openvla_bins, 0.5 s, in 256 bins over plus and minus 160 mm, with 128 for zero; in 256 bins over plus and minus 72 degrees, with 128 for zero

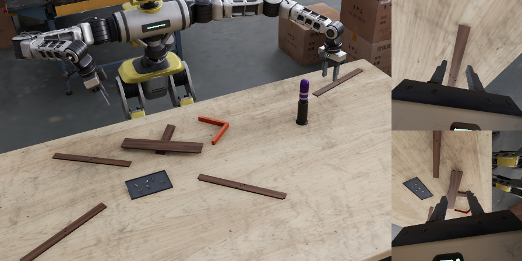R -322 -111 1736, 34 72 60, -21 -56 80, 46. L 572 -233 2083, 7 81 58, -60 -43 68, 46. Base. Camera 1139, -7 -81 -59

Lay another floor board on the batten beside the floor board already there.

128 128 128 128 128 128 106 133 144 144 129 126 128 106 128 128 128
